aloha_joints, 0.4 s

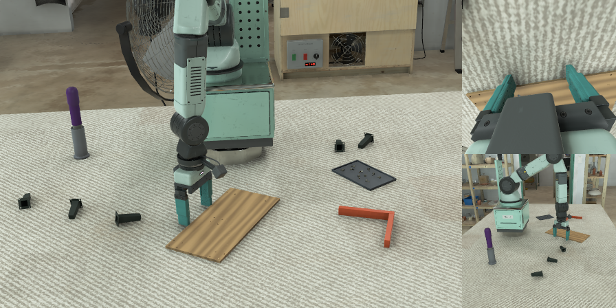R joints 5 55 -5 122 56 5 56, 369 -93 16, 0 0 -100, -86 50 0, 94. Camera 1819 -7 840, -91 0 -42, 3 100 -4
[0.083, 0.958, -0.093, 2.134, 0.972, 0.090, 0.981, 1.00]

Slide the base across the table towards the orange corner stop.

[0.035, 0.962, -0.117, 2.120, 0.972, 0.116, 0.996, 1.00]
